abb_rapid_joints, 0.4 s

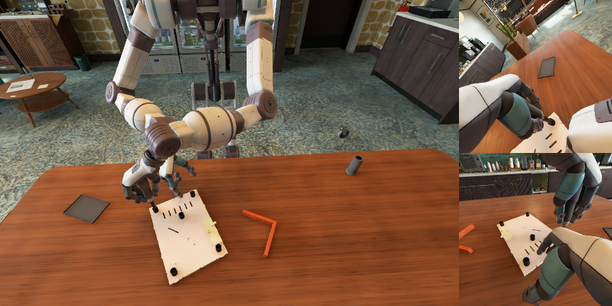R joints 15 38 -35 117 11 -61 86, 559 -124 809, 13 51 -85, 89 -43 -12, 60, tips 21 3 153, 21 113 154, 8 54 93. L joints 53 2 -53 78 45 -71 -24, 660 -239 881, 6 7 -100, -25 97 5, 18, tips 23 -36 153, 35 -76 154, 8 -73 153. Torso joints 556. Base. Camera 1112 38 1487, -73 3 -68, 5 100 -2
T_ROB_R: MoveAbsJ [15.3,37.9,-35.0,116.6,11.4,-61.4,85.8], vmax, fine, tool0;
T_ROB_R: g_MoveTo 60.1;
T_ROB_R: Set_thumb [21.0,3.0,153.0];
T_ROB_R: Set_index [21.4,112.9,154.4];
T_ROB_R: Set_middle [8.5,54.1,92.8];
T_ROB_L: MoveAbsJ [53.1,1.7,-53.1,77.9,44.7,-70.6,-24.4], vmax, fine, tool0;
T_ROB_L: g_MoveTo 18.2;
T_ROB_L: Set_thumb [22.6,-36.2,152.7];
T_ROB_L: Set_index [35.2,-76.0,154.3];
T_ROB_L: Set_middle [8.5,-73.4,152.9];
Set_torso [555.9];
Set_base [0.0,0.0,0.0];

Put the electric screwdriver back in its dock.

T_ROB_R: MoveAbsJ [15.4,37.9,-35.0,116.5,11.5,-61.3,85.7], vmax, fine, tool0;
T_ROB_R: g_MoveTo 60.2;
T_ROB_R: Set_thumb [20.8,3.0,152.9];
T_ROB_R: Set_index [21.3,113.6,154.8];
T_ROB_R: Set_middle [8.5,54.1,92.9];
T_ROB_L: MoveAbsJ [52.8,1.7,-53.3,77.2,44.5,-69.7,-25.0], vmax, fine, tool0;
T_ROB_L: g_MoveTo 3.3;
T_ROB_L: Set_thumb [25.6,-71.1,139.7];
T_ROB_L: Set_index [31.2,-58.0,148.2];
T_ROB_L: Set_middle [7.5,-60.4,146.8];
Set_base [-0.1,0.0,0.0];
